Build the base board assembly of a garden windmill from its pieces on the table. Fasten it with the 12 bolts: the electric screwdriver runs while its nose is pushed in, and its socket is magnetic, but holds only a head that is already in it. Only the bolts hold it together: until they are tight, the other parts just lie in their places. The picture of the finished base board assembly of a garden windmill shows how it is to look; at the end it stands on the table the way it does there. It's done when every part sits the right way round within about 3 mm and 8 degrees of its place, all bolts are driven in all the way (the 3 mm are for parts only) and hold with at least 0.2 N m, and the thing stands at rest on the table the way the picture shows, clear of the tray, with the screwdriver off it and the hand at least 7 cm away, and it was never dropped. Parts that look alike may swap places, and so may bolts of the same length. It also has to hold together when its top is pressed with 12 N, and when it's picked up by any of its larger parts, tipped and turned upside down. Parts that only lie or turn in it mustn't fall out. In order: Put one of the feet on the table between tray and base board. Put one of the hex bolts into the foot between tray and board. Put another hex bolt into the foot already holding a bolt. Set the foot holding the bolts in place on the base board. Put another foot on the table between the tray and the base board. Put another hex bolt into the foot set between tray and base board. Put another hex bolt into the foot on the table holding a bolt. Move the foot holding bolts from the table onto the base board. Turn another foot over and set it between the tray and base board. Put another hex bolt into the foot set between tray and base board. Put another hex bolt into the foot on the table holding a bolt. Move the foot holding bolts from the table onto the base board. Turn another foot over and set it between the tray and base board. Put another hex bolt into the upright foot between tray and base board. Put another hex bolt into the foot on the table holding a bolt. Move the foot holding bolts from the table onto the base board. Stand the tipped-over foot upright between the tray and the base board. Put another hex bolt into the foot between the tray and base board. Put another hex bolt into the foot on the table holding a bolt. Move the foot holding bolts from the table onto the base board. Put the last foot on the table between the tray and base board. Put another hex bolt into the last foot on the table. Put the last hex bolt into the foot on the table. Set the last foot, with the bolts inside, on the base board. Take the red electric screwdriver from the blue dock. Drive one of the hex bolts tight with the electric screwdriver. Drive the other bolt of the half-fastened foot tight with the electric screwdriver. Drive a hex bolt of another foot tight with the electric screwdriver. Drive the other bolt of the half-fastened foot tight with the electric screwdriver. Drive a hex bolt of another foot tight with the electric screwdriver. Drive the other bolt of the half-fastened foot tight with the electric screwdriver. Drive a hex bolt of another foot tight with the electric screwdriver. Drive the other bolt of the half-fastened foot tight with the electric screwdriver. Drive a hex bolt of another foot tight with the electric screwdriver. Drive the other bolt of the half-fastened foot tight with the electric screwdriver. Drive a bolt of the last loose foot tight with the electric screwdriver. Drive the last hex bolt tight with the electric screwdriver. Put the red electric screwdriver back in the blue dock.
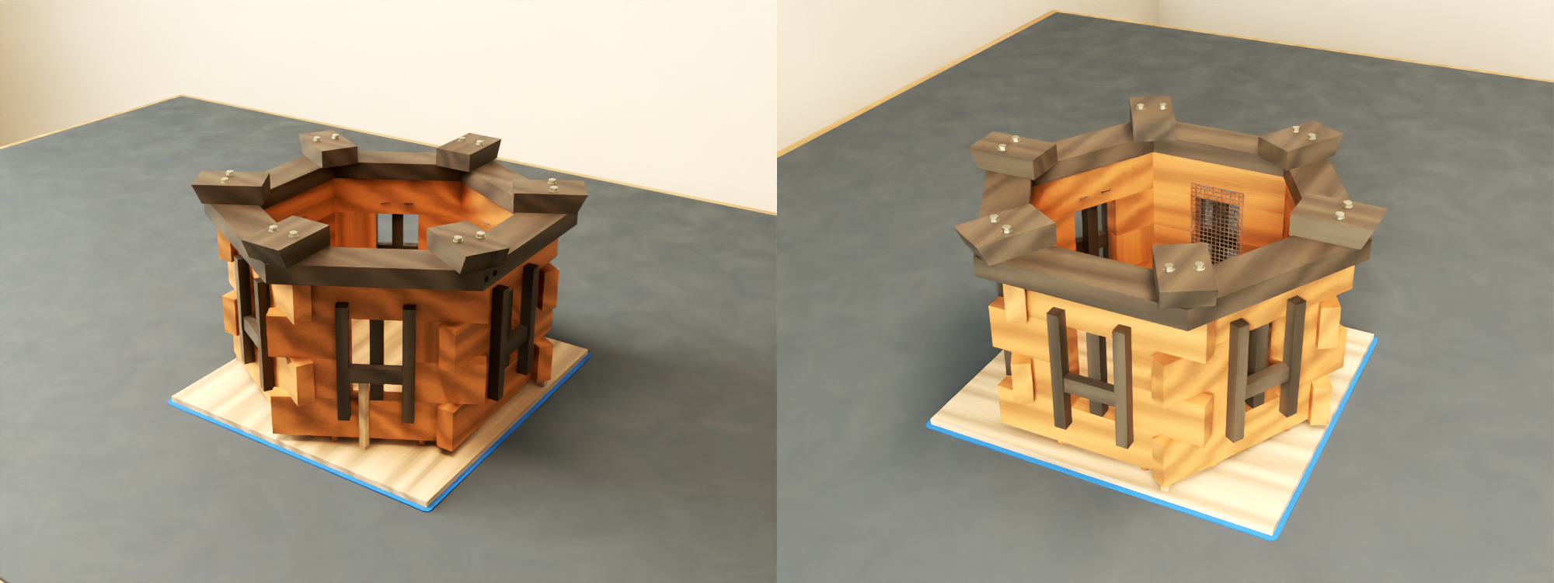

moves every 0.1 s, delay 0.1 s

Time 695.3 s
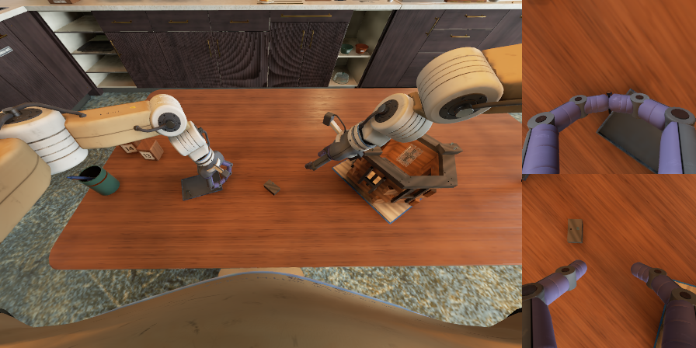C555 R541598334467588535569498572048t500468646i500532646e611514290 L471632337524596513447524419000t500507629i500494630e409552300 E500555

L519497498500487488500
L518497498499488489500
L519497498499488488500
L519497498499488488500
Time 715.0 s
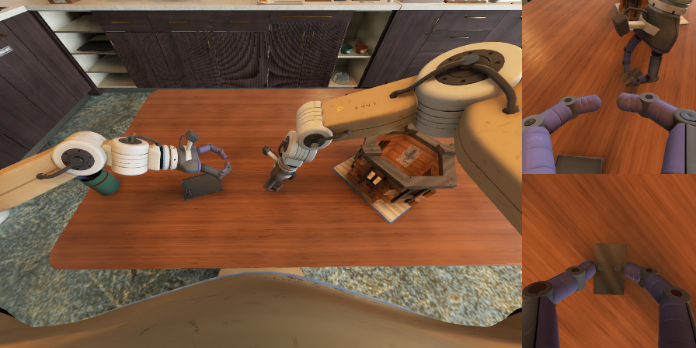C555 R513628334481596518571501571027t500479645i500522646e571531306 L477601333578552535541500409015t500516630i500484630e378564274 E500555

R516479488493523503500
R517480487493524503500
R518479486492525503500
R518480486492525503500e519489496
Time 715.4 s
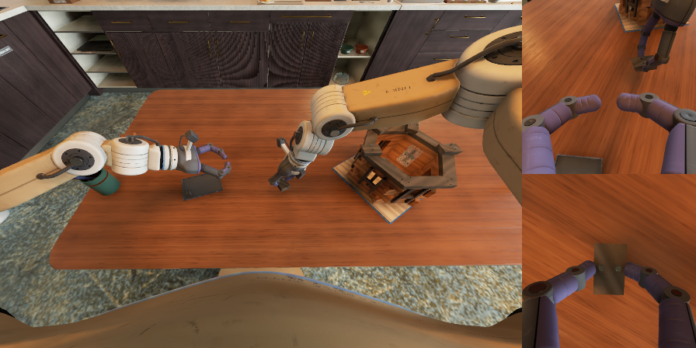C555 R520620329481597515590511543027t500479645i500522646e580527305 L477601333578552535541500409015t500516630i500484630e378564274 E500555

R518480486492526503500 Le500497502
R517480486492525503500
R518479487493525502500
R519480486493525502500
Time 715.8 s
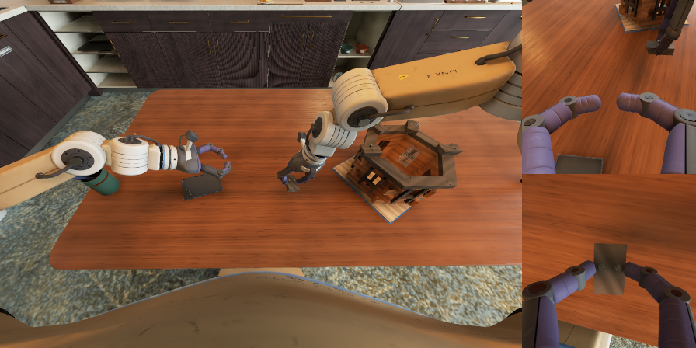C555 R528612324482598511598517506027t500479645i500522646e589522303 L477601333578552535541500409015t500516630i500484630e378563274 E500555

R518479486492525502500
R519479486492526502500
R518480487492525501500
R519480487492525501500
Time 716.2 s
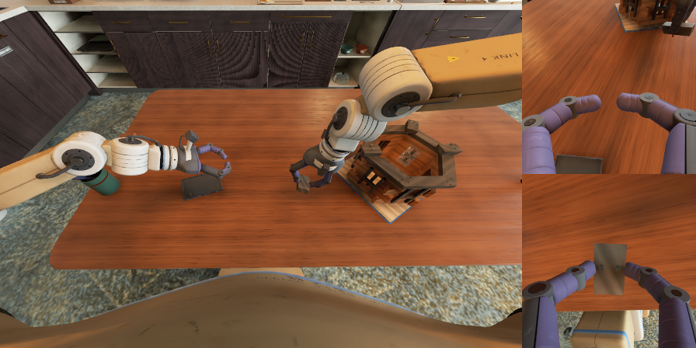C555 R536604319483598508593519468027t500479645i500522646e597519299 L477601333578552535541500409015t500516630i500484630e378563274 E500555

R518480487493525501500
R518479486493526500500
R517479486493525500500
R518479486492525500500
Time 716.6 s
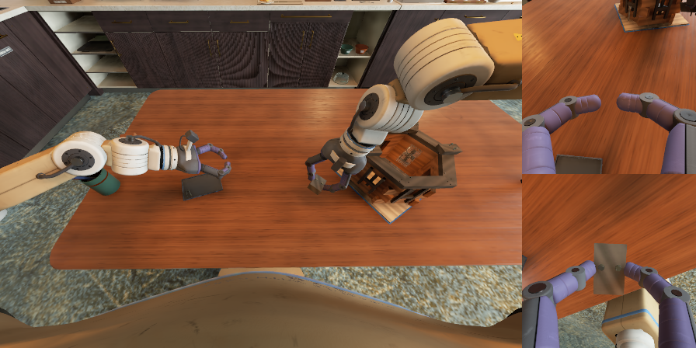C555 R544596313484599504575515436027t500479645i500522646e605515295 L477601334578552535541500409015t500516630i500484630e378563274 E500555

R518479487492525500500e515486486
R518479487493526500500e513481484
R518480487493526500500
R517482489493525499500
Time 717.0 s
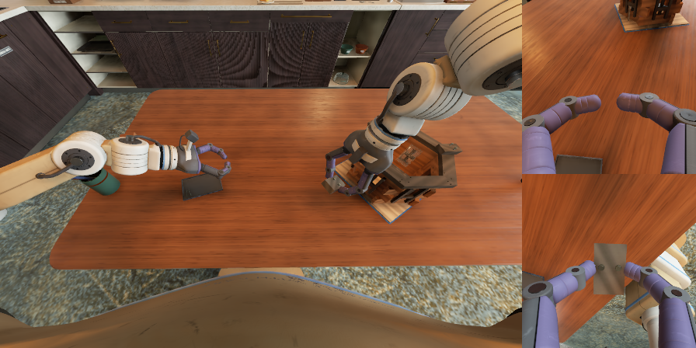C555 R551589308484599501547508412027t500479645i500522646e612509288 L477601334578552535541500409015t500516630i500484630e378563274 E500555

R518484490492525499500e512491486
R519486491493525499500e511487483
R520487493493525499500
R520487495493526498500e509490485
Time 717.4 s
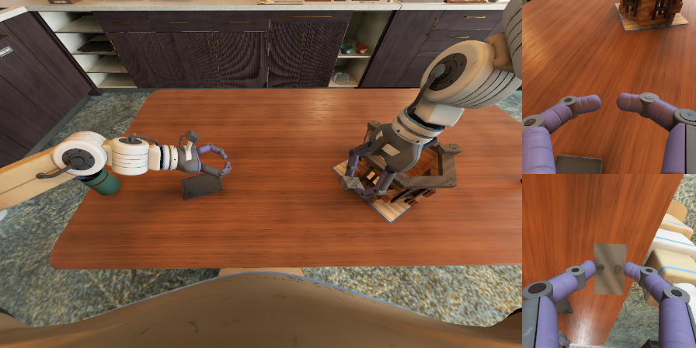C555 R560583304484599497512498401027t500479645i500522646e617505281 L477601334578552535541500409015t500516630i500484630e378563274 E500555

R519489497493525498500e507490487
R519491498494525498500
R519493499494525498500e505493489
R520494500493525497500
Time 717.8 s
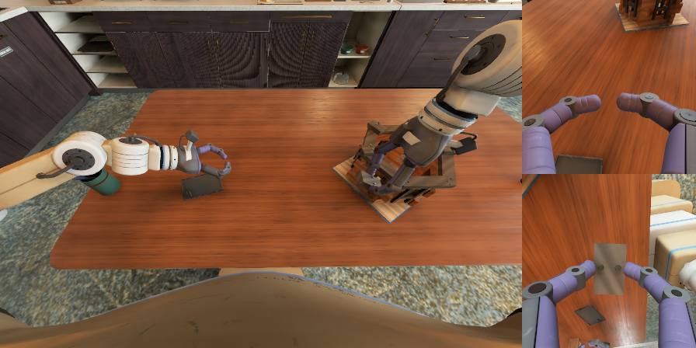C555 R568579303485599493475489404027t500479645i500522646e621502275 L477601334578552535541500409015t500516630i500484630e378564274 E500555

R520495502493525497500
R520496504494526497500e502496495
R520498505494525497500e500493495
R521499507494525497500
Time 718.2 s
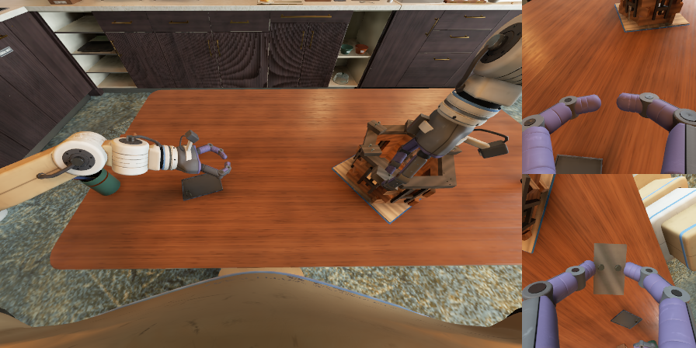C555 R577578304485598489439481423027t500479645i500522646e622500272 L477601334578552535541500409015t500516630i500484630e378564274 E500555

R522501508494525496500
R522502510494525496500
R522504511494525496500
R522505512494525495500e493498506
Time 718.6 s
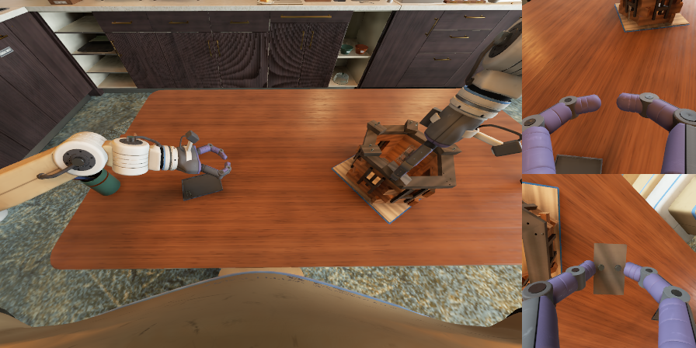C555 R584579308484598485417479448027t500479645i500522646e623502273 L477601334578552535541500409015t500516630i500484630e378564274 E500555

R523506513494525495500
R522506514495525495500e491498509
R523508515495526495500
R524508515495526494500
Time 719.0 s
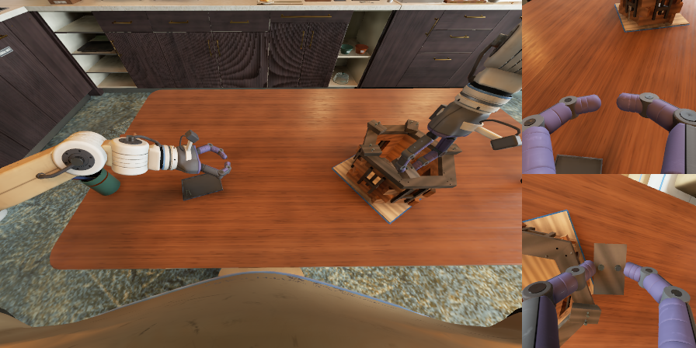C555 R594582314485597482403482484027t500479645i500522646e620502276 L477601334578552535541500409015t500516630i500484630e378563274 E500555

R523508514494524494500
R523508514495524494500
R523507514495525494500
R522507513495525494500
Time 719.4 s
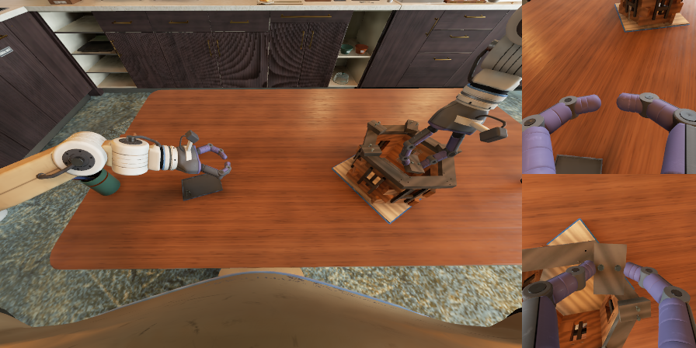C555 R603586320485597479403490520027t500479645i500522646e616505282 L477601334578552535541500409015t500516630i500484630e378564274 E500555

R520509512495523494500
R517511511496520494500e483511519
R511513506498512496500
R505512502
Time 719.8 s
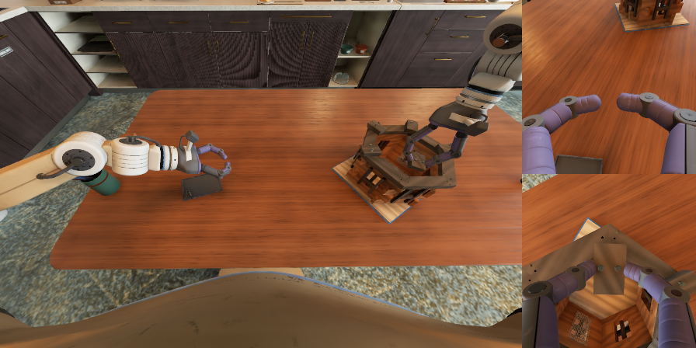C555 R609591324486596477411498546027t500479645i500522646e611510289 L477602333577552535541500409015t500516630i500484630e378564274 E500555

R502508499 L500499498
hold
hold
hold
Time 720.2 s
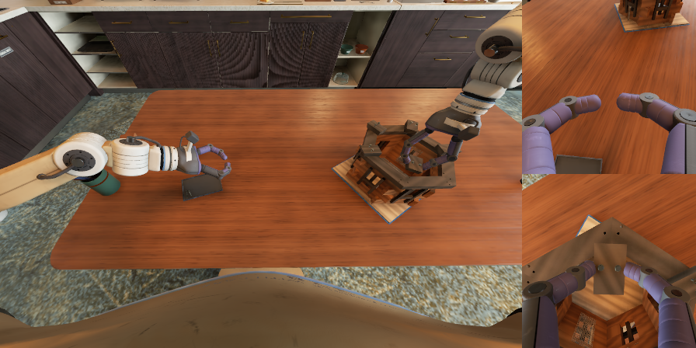C555 R610593325486596477411498546027t500479645i500522646e611511289 L477602333578552535541500409015t500516630i500484630e378564274 E500555

hold
hold
hold
hold
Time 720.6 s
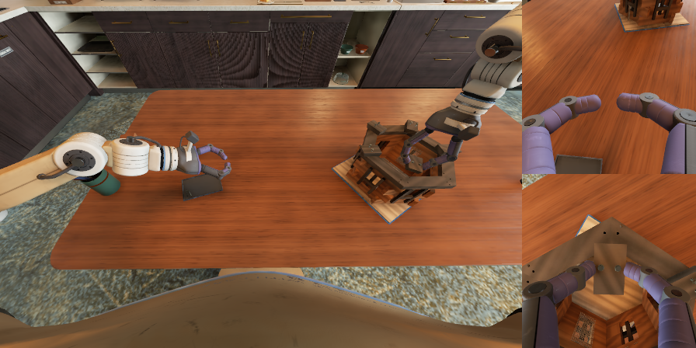C555 R610593325486596477411498546027t500479645i500522646e611511289 L477602333578552535541500409015t500516630i500484630e378564274 E500555

hold
hold
hold
hold
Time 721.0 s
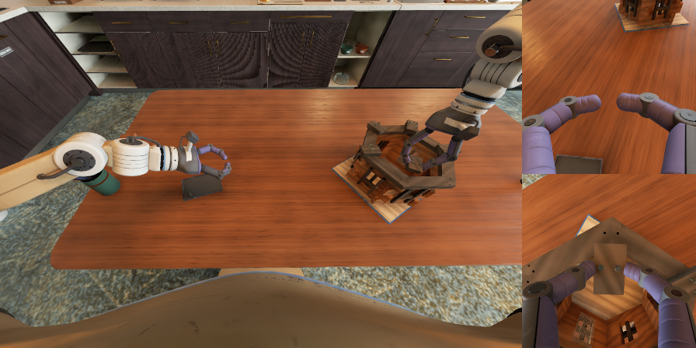C555 R610593325486596477411498546027t500479645i500522646e611511289 L477602333578552535541500409015t500516630i500484630e378564274 E500555

hold
hold
hold
hold
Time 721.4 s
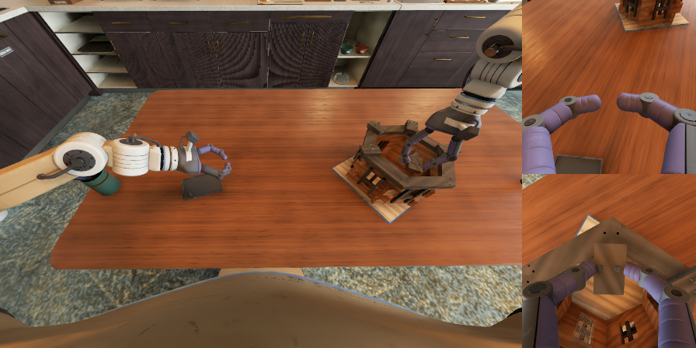C555 R610593325486596477411498546027t500479645i500522646e611511289 L477602333578552535541500409015t500516630i500484630e378564274 E500555

hold
hold
hold
R497499495
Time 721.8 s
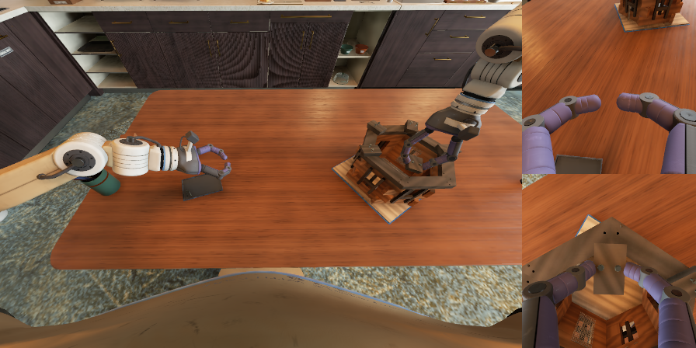C555 R610593325486596477411498546027t500479645i500522646e611511289 L477602333578552535541500409015t500516630i500484630e378564274 E500555

R494500489
R491501483e513496488
R488503479
R490505482
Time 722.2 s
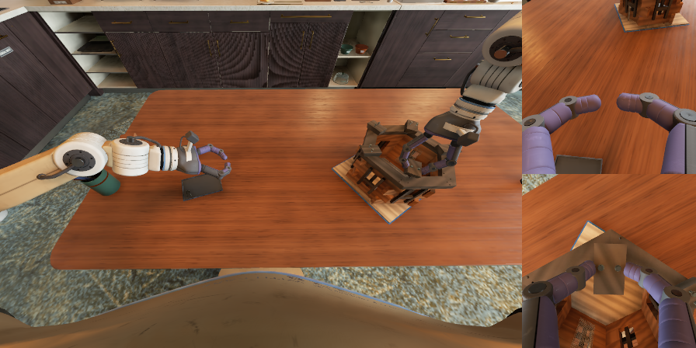C555 R607594319487596477411499546026t500479645i500522646e617510284 L477602333578552535541500409015t500516630i500484630e378564274 E500555

R494508489
R497507495
hold
hold
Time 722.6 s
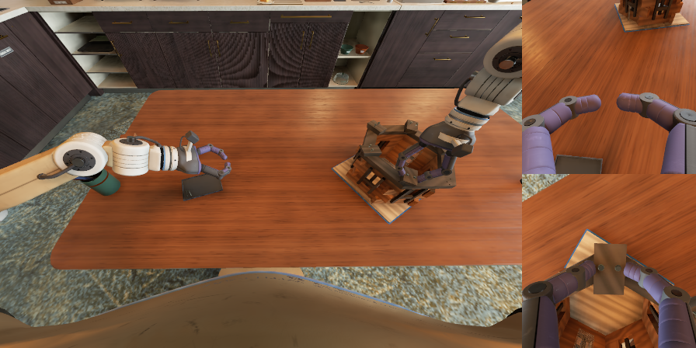C555 R605597317486596477411498546026t500479645i500522646e619511282 L477602333578552535541500409015t500516630i500484630e378564274 E500555

hold
hold
Rt500526488
hold
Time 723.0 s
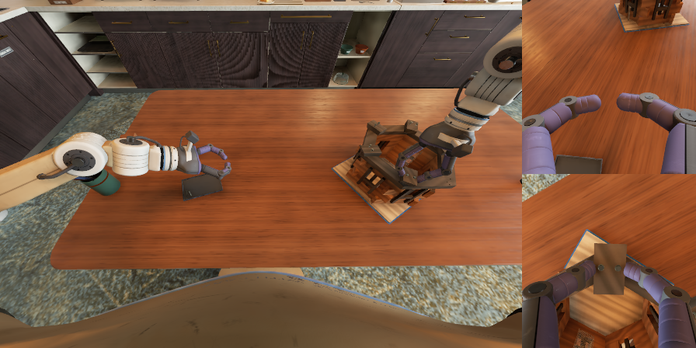C555 R605597317486596477411498546026t500479645i500522646e619511282 L477602333578552535541500409015t500516630i500484630e378564274 E500555

hold
hold
hold
hold
hold
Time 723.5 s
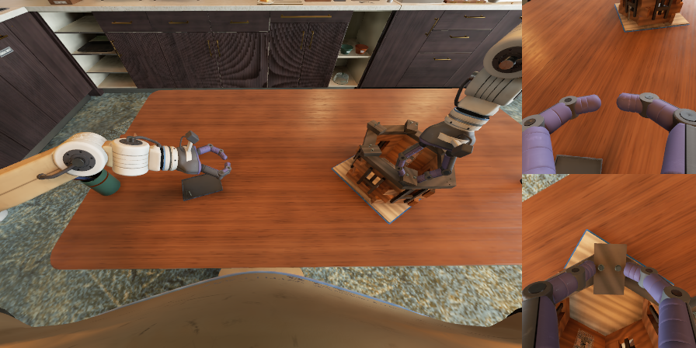C555 R605597317486596477411498546026t500479645i500522646e619511282 L477602333578552535541500409015t500516630i500484630e378564274 E500555

hold
hold
R500500499
R500501499
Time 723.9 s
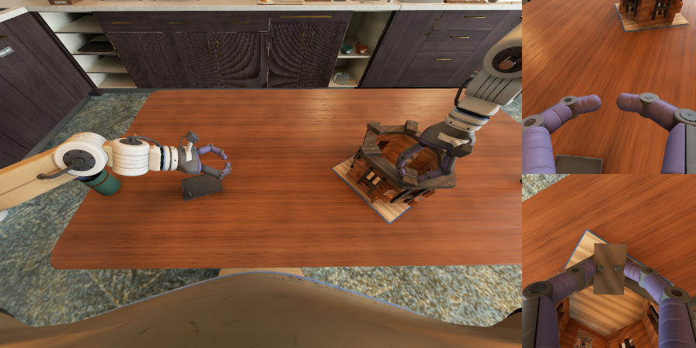C555 R605597317486596477411498546026t500479645i500522646e619511282 L477602333578552535541500409015t500516630i500484630e378564274 E500555

R500501499
R499501499
R499502499
R499502499
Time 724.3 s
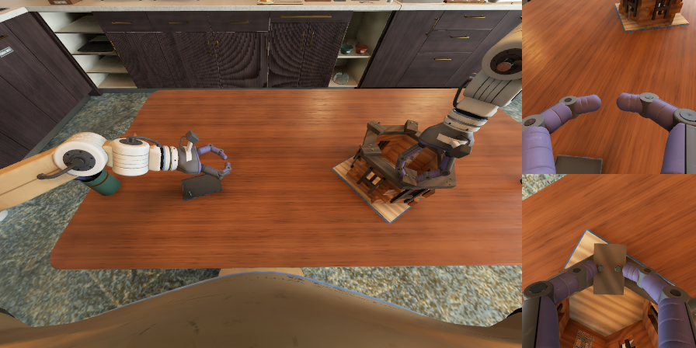C555 R605598317486596477411498546023t500480645i500520645e619512283 L477602333578552535541500409015t500516630i500484630e378564274 E500555

R500501499
R500500498
R500500498
R500500498
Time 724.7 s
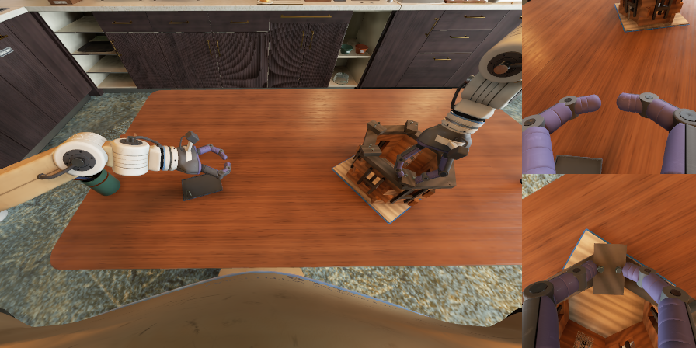C555 R605599317486596477411498546023t500480645i500520645e620512283 L477602333578552535541500409015t500516630i500484630e378564274 E500555

R500500499
hold
hold
hold
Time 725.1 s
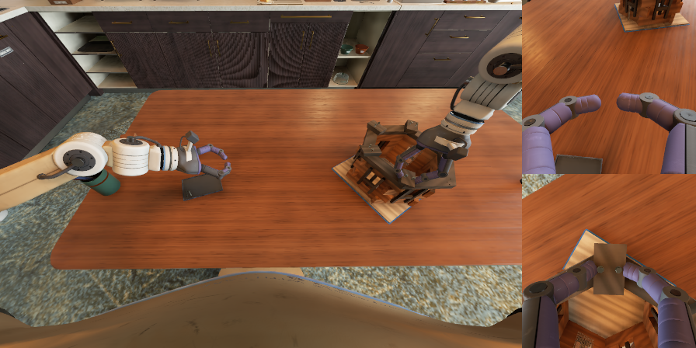C555 R605600317486596477411498546023t500480645i500520645e620513283 L477602334578552535541500409015t500516630i500484630e378564274 E500555

hold
hold
hold
hold
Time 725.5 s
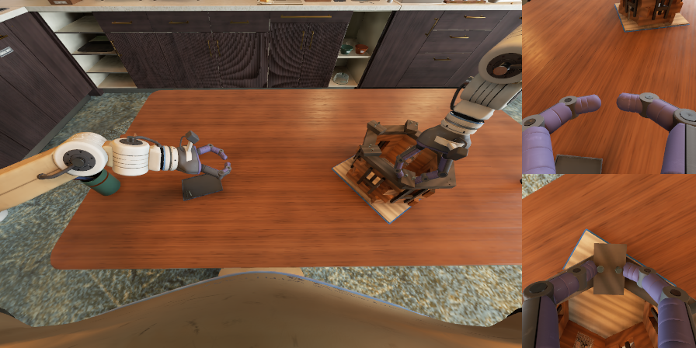C555 R605600317486596477411498546023t500480645i500520645e620513283 L477602334578552535541500409015t500516630i500484630e378564274 E500555

Rt500517493i500474489
Rt500505498i500492498
Rt500499500i500501500
Rt500497500i500503500
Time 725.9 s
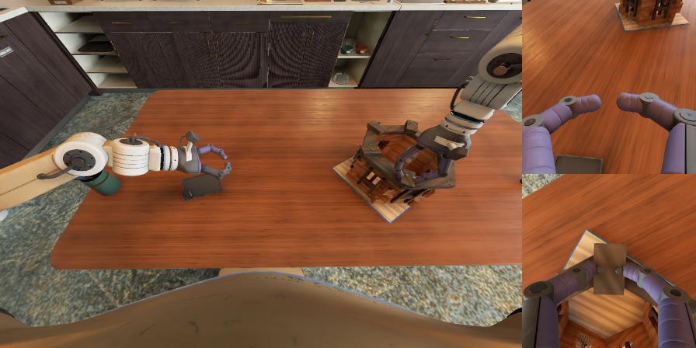C555 R605600317486596477411498546025t500479645i500521646e620513283 L477602334578552535541500409015t500516630i500484630e378564274 E500555

R499499498t500495500i500505500
Rt500492501i500507500
hold
R500498499
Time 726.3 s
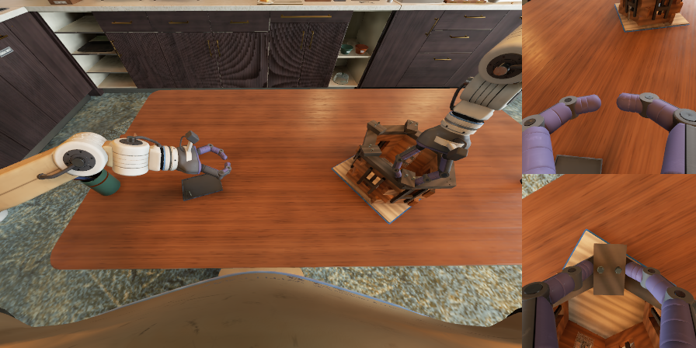C555 R605600317486596477411498546038t500472645i500527646e620513283 L477602333578552535541500409015t500516630i500484630e378564274 E500555

hold
hold
hold
hold
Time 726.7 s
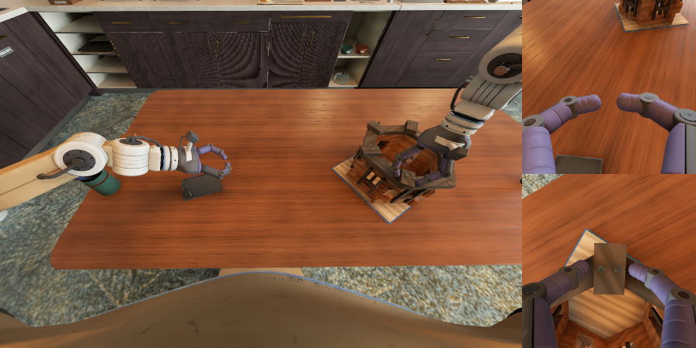C555 R605600317486596477411498546042t500470646i500529646e620513283 L477602333578552535541500409015t500516630i500484630e378564274 E500555

hold
hold
hold
hold
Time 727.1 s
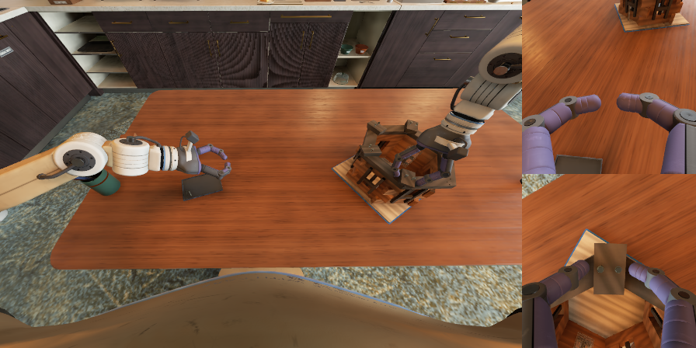C555 R605600317486596477411498546043t500470646i500529646e620513283 L477602333578552535541500409015t500516630i500484630e378564274 E500555

hold
hold
hold
hold
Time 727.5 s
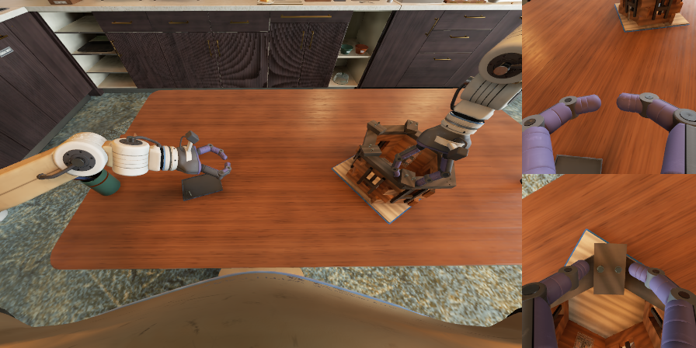C555 R605600317486596477411498546043t500470646i500529646e620513283 L477602333578552535541500409015t500516630i500484630e378564274 E500555

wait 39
R499496499 L498498499
R499491499 L495495499
R500483500501501500500 L489491499
R501474502501504500500 L481485499
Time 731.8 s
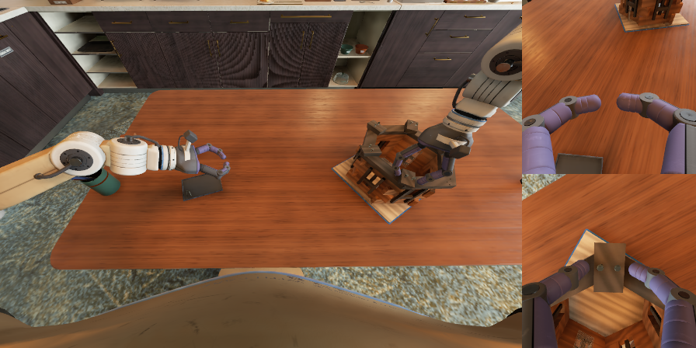C555 R605597317486597478412498547043t500470646i500529646e620511282 L475600333578552535541500409015t500516630i500484630e376562273 E500555

R501471505502510499500t500499500i500501500 L473479499
R502476508503520499500 L468475499
R503482510504528499500t500498500i500502500 L465473499
R504486512505532500500 L464472499
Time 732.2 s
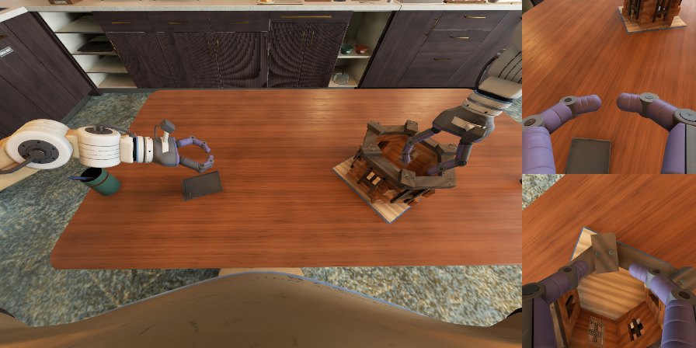C555 R606586322482598488430496572045t500469646i500531646e621508279 L461589334577552536542500409015t500516630i500484630e369555267 E500555

R504487513504532501500t500498500 L465474499
R504487514504532502500e506501492 L468475499
R503488514504531503500t500498500i500502500 L474480499
R503488514503532504500t500499500 L482485499
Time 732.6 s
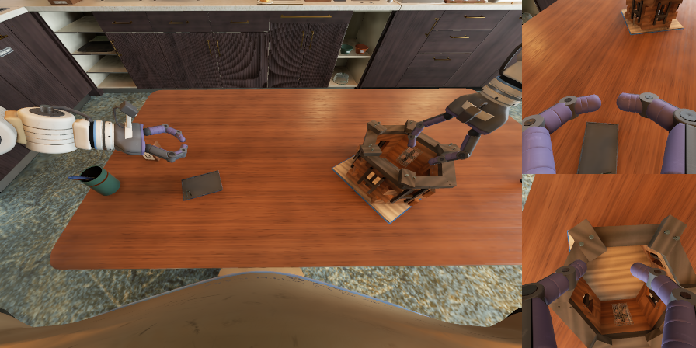C555 R607581328477597501464491593048t500467646i500532646e625508275 L449580333577552536542500409015t500516630i500484630e364547260 E500555

R503488514503532505500t500499500 L490491499
R504488514503531506500t500499500 L497495499
R504487514502531507500t500498500i500502500
R504487514502531509500
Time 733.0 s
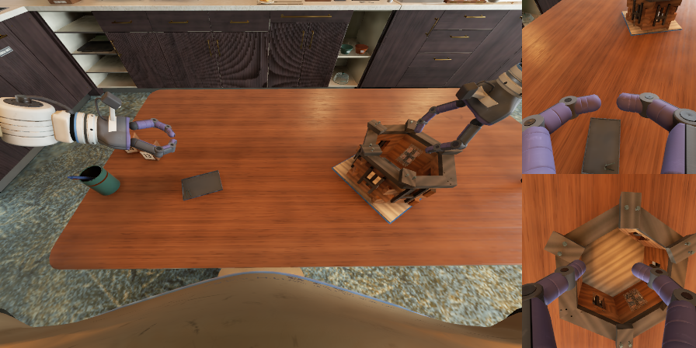C555 R608577335472595515510487599051t500466646i500533646e629511271 L447578333578552535542500409015t500516630i500484630e364546259 E500555

R503488514502530510500 L500499499
R503488514501530511500e507505493
R503489513501529511500t500499500i500502500
R502490513501527511500
